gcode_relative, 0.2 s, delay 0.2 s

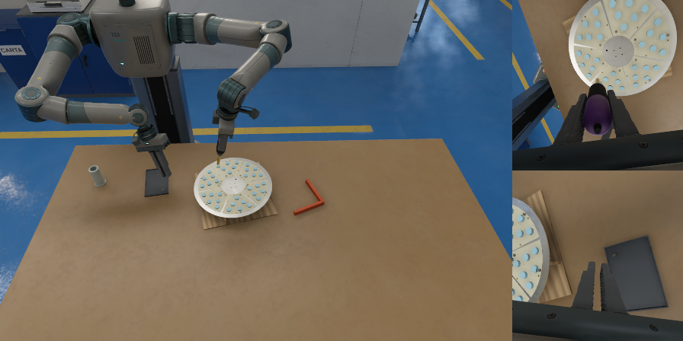R 559 136 77, 29 25 -92, -25 -91 -33, 10. L 579 372 256, -21 -19 -96, 98 -2 -21, 35. Base. Camera 1496 468 1109, -67 2 -74, 3 100 0

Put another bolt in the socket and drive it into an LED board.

T1 G91 G1 X4.0 Y-3.3 Z-7.5 A-1.2 B5.7 C-12.8 S10.2
T2 G91 G1 X-16.5 Y35.2 Z-3.3 A2.9 B-3.4 C0.0 S0.0
